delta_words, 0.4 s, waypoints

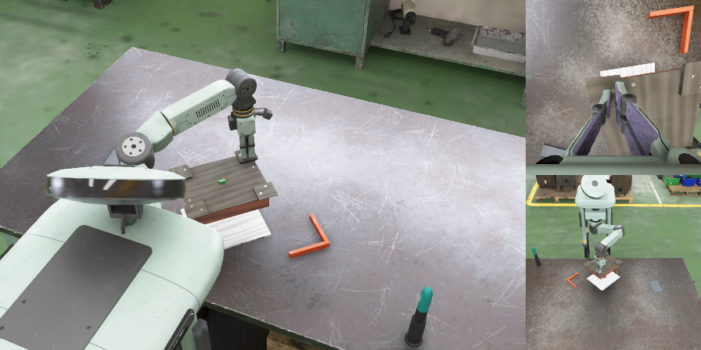R -64 1228 1401, 4 100 -4, 21 -5 -98, 5. Base. Camera 1448, -1 69 73, 100 1 0

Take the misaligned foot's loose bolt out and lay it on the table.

R left 2 near 2 tipaway 0 close 5
